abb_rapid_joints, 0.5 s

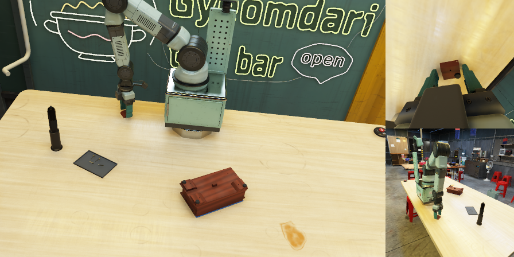R joints 95 53 -4 138 -16 -11 -23, -40 -317 783, 0 1 -100, -85 -53 -1, 60. Camera 1511 -35 1917, -79 2 -61, -4 99 9
MoveAbsJ [94.9,53.0,-3.6,137.6,-15.7,-10.8,-23.3], vmax, fine, tool0;
g_MoveTo 60.4;

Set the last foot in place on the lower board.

MoveAbsJ [94.8,54.4,-3.9,137.1,-15.7,-11.8,-23.4], vmax, fine, tool0;
g_MoveTo 20.4;
